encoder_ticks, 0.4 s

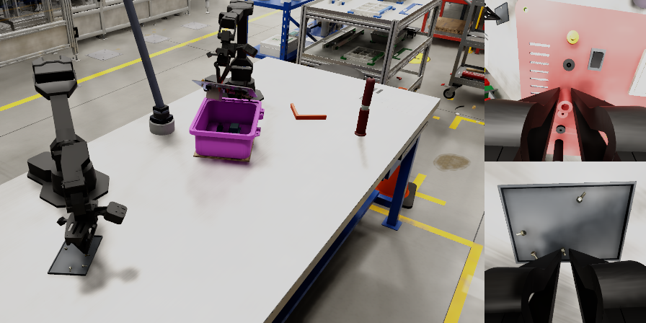R joints -34 8 120 0 52 -68, 340 -656 27, 0 0 -100, -56 83 0, 9. L joints 64 7 79 3 66 92, 269 24 261, 17 -45 -88, -44 76 -47, 14. Camera 1161 -1195 852, -47 72 -52, 83 56 3
1665,2141,3415,2048,2638,1276,9,2774,2128,2945,2082,2794,3094,14

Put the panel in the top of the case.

1665,2141,3415,2048,2638,1276,10,2773,2123,2977,2083,2758,3091,4
